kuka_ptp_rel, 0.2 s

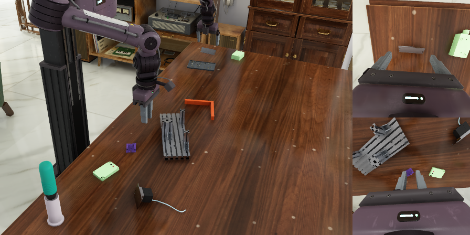R joints 98 58 -117 103 -69 0 -46, 452 -301 174, 0 0 -100, -2 -100 0, 24. L joints 77 73 -122 52 -46 7 -14, 375 720 77, 2 27 -96, 100 -7 1, 104. Torso joints 802. Base. Camera 904 -1281 873, -28 79 -54, 93 36 4

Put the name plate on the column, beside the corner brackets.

R: PTP_REL {A1 0.03, A2 0.13, A3 0.00, A4 0.10, A5 0.01, A6 -0.03, A7 -0.03}
L: PTP_REL {A1 0.17, A2 0.22, A3 0.02, A4 0.33, A5 -0.08, A6 -0.22, A7 -0.03}
